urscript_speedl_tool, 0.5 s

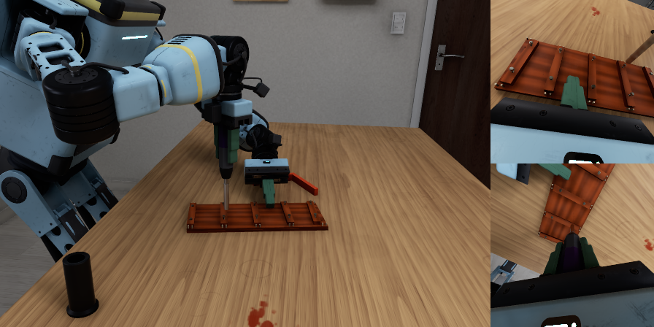R -37 266 837, 0 100 0, 66 0 -75, 30. L 64 408 912, 6 50 -86, -100 1 -7, 0. Base. Camera 431, 0 32 95, 100 -1 0

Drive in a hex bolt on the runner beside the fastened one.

speedl(in_tool([0.000, 0.000, 0.000, 0.00, 0.00, 0.00]), a=5) # right
rq_move(255) # right
speedl(in_tool([0.000, 0.000, 0.000, 0.00, 0.00, 0.00]), a=5) # left
rq_move(255) # left
set_base([0.000, 0.000, 0.000])
